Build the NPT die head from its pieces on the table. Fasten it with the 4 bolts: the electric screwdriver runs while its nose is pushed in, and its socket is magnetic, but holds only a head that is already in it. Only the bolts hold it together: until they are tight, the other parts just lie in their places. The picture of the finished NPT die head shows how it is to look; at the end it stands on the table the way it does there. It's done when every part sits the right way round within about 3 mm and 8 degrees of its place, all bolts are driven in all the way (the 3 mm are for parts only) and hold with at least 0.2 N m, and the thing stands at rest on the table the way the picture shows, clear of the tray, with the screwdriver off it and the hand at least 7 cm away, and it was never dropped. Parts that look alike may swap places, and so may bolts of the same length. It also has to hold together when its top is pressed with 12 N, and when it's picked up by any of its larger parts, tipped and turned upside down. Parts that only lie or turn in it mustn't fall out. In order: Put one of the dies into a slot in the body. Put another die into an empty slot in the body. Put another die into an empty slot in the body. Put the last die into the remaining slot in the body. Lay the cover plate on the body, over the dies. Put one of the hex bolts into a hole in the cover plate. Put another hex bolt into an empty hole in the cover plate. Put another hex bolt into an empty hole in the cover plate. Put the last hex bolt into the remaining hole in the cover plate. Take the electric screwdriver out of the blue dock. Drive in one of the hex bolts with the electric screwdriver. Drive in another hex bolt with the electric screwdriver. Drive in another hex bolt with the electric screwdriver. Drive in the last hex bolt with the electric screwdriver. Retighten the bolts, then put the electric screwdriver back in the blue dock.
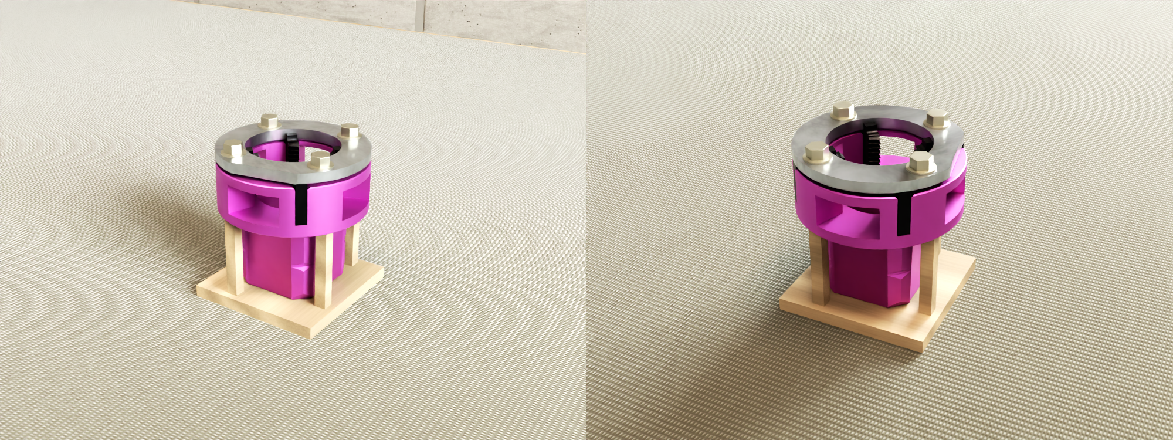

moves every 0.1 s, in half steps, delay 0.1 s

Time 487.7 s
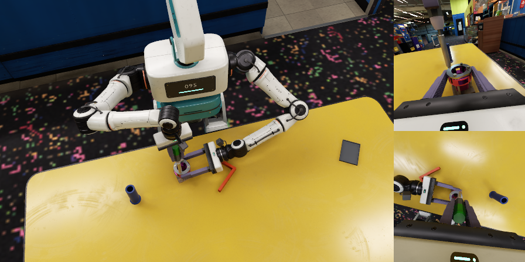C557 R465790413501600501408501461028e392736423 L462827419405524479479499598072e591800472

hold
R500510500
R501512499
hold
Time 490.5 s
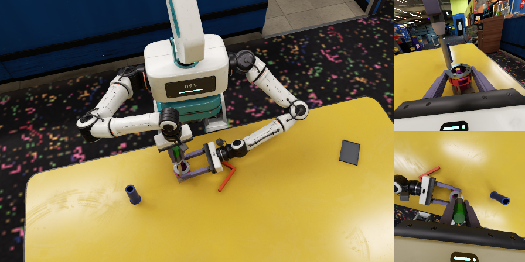C557 R465792413501600501408502461028e393745421 L462827419405524479479499598072e591800472

hold
R499518499
hold
R499520499
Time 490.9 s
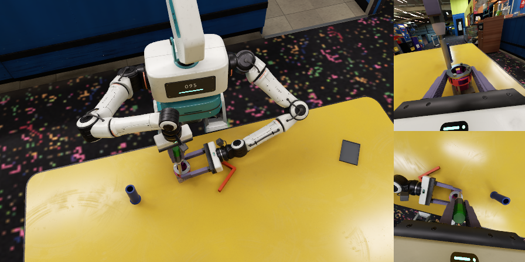C557 R465792413501600501408502461028e393745421 L462827419405524479479499598072e591800472

hold
hold
hold
hold
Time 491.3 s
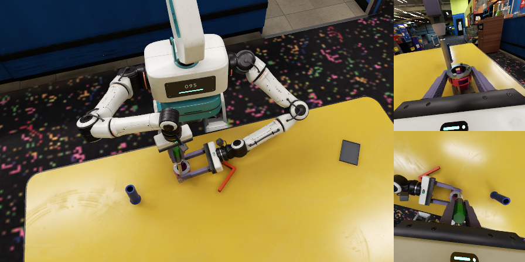C557 R465793413501600501408502461028e392745421 L462827419405524479479499598072e591800472

hold
R499518499
R499520499
hold
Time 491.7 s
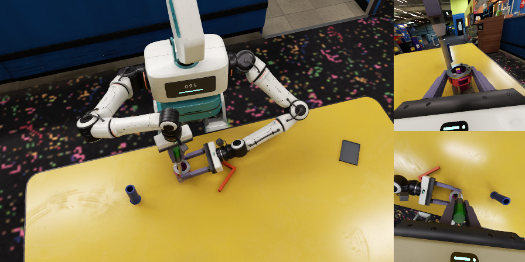C557 R465793413501600501408502461028e392745421 L462827419405524479479499598072e591800472

hold
hold
hold
hold
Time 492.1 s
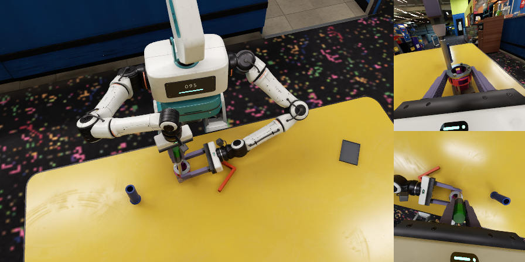C557 R465793413501600501408502460028e392745420 L462827419405524479479499598072e591800472

Re518576481
hold
hold
hold
